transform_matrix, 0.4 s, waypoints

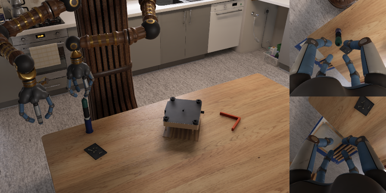R 596 -590 1056, 0 0 -100, 100 -1 0, 46, tips 0 -33 179, 33 0 179, 0 33 179, -32 0 178. L 429 -337 1042, 0 0 -100, -24 97 0, 58, tips 0 39 179, 39 0 179, 0 -39 179, -39 0 179. Base. Camera 1850 -609 1832, -78 36 -51, 44 90 -4
right matrix: 0.013 1.000 0.000 0.596 1.000 -0.013 0.004 -0.590 0.004 0.000 -1.000 1.056; gripper: 0.046; thumb: 0.000 -0.033 0.179; index: 0.033 0.000 0.179; middle: 0.000 0.033 0.179; ring: -0.032 0.000 0.178
left matrix: -0.970 -0.243 -0.002 0.429 -0.243 0.970 -0.003 -0.337 0.003 -0.002 -1.000 1.042; gripper: 0.058; thumb: 0.000 0.039 0.179; index: 0.039 0.000 0.179; middle: 0.000 -0.039 0.179; ring: -0.039 0.000 0.179
base: 0.000 0.000 0.000

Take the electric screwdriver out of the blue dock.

right thumb: 0.000 -0.033 0.178; middle: 0.000 0.033 0.178
left matrix: -0.970 -0.243 -0.002 0.429 -0.243 0.970 0.003 -0.336 0.001 0.003 -1.000 1.025; middle: 0.000 -0.038 0.179
